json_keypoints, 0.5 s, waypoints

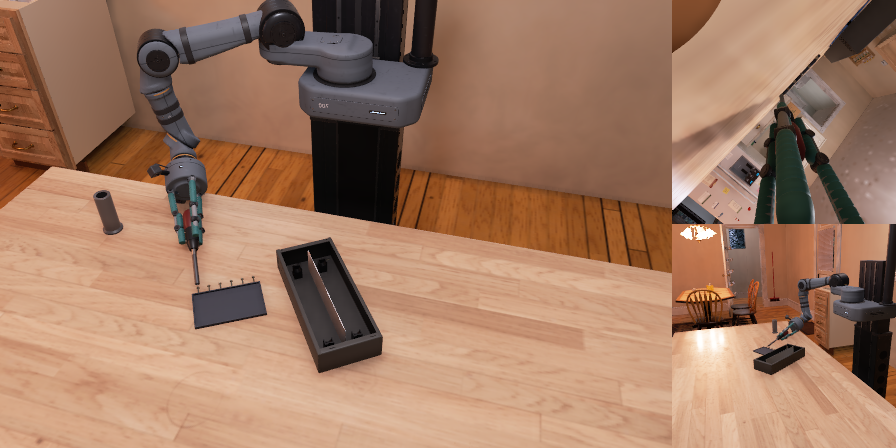R 451 -260 41, 83 46 -30, -46 88 8, 31. Base. Camera 1294 323 886, -74 -21 -64, -27 96 -1
{"arm": {"points": [351.0, -315.6, 77.5, 462.8, -283.0, 39.1, 439.1, -237.5, 43.1]}, "base": [0.0, 0.0, 0.000]}

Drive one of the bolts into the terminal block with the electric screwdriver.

{"arm": {"points": [362.8, -310.7, 77.0, 466.6, -263.4, 38.6, 458.0, -245.7, 42.2]}, "base": [0.0, -0.1, 0.000]}
